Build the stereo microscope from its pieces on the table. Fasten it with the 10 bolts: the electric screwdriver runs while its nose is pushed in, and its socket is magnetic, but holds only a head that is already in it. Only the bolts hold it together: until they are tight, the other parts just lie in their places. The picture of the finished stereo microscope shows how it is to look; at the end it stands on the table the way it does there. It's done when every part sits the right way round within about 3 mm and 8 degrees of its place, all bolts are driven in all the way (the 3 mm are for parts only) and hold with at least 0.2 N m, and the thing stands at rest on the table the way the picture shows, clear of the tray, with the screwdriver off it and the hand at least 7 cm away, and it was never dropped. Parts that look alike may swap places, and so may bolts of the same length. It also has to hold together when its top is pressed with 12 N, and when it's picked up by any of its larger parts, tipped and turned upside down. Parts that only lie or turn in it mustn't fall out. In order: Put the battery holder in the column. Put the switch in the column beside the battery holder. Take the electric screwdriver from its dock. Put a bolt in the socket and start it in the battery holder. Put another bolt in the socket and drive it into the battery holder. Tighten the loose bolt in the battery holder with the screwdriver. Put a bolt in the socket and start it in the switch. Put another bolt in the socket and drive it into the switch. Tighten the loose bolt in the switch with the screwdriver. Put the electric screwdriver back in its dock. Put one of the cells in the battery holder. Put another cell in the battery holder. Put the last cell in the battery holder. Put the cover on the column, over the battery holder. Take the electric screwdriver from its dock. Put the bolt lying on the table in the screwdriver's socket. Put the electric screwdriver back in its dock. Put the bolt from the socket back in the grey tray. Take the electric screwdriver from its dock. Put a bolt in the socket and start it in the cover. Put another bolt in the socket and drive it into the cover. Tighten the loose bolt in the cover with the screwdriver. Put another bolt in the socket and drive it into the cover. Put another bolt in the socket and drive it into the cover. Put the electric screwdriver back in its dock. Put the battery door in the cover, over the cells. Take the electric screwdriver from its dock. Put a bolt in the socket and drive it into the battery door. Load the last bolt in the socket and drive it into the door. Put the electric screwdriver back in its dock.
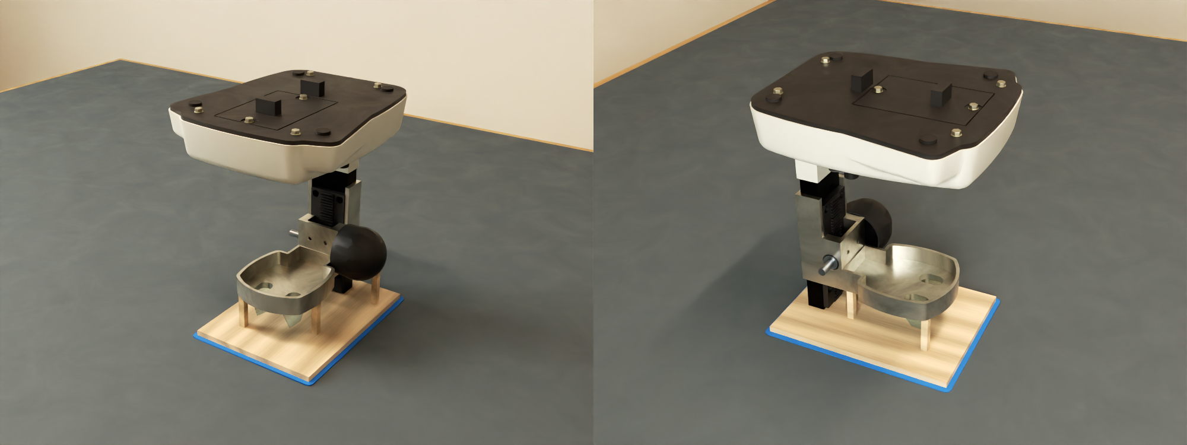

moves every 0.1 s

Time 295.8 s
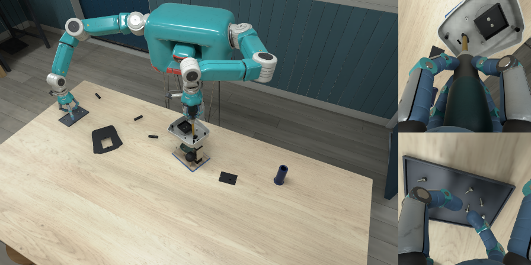C547 R309759539500600501590500544012t500487611i596500609m500513612r406500610e340659585 L490685450501600502421499561022t500520622i517500622m500484623r482500623e558643470

Lt502477486i469501478m509532476r528501481
L500498501t502477486i469501478m509532476r528501481
L501499500t502477486i469501478m509532476r528501481
L501501499499500500500t502477487m509532477
L501501499t502477487m509532477
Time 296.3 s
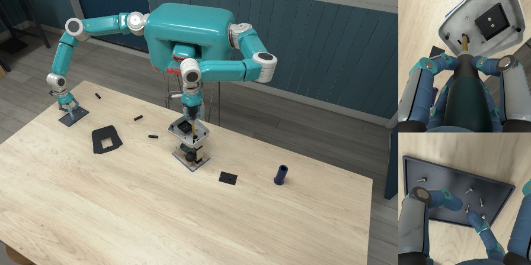C547 R309759539500600501590500544012t500487611i596500609m500513612r406500610e340659585 L490686450501600502421500561022t500520622i517500622m500484623r482500623e559644470

L500501500t502477487m509532477
L500500501t502477486i469501478m509532476r528501481
L500500501t502477486i469501478m509532476r528501481
L501499501t502477486i469501478m509532476r528501481
